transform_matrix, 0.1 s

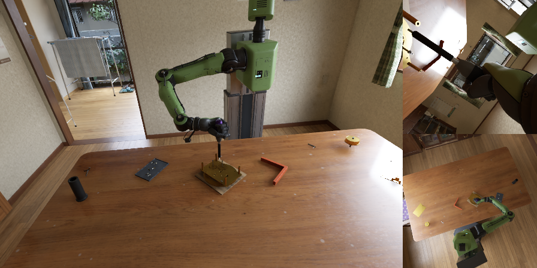R 432 -273 975, 87 50 -4, -50 87 -4, 0, tips 34 65 102, 20 38 68, 5 36 68, -9 33 62. Base. Camera 1178 -497 1440, -85 12 -51, 18 98 -6
matrix: -0.016 -0.498 0.867 0.432 -0.054 0.867 0.496 -0.273 -0.998 -0.039 -0.041 0.975; gripper: 0.000; thumb: 0.034 0.065 0.102; index: 0.020 0.038 0.068; middle: 0.005 0.036 0.068; ring: -0.009 0.033 0.062
base: 0.000 0.000 0.000

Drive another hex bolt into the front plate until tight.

matrix: -0.023 -0.443 0.896 0.434 -0.058 0.896 0.441 -0.277 -0.998 -0.041 -0.046 0.961; thumb: 0.033 0.070 0.099; index: 0.021 0.046 0.056; middle: 0.005 0.044 0.059; ring: -0.010 0.044 0.053
